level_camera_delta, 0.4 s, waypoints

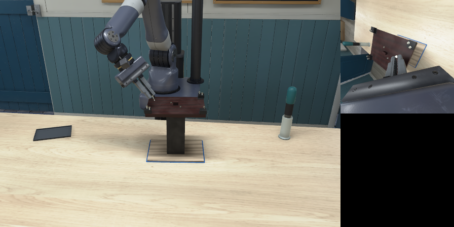R -73 407 1013, 60 79 -10, -70 47 -53, 6. Base. Camera 649, 0 43 90, 100 1 0

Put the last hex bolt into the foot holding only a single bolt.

R569495478481453509494 B500500500
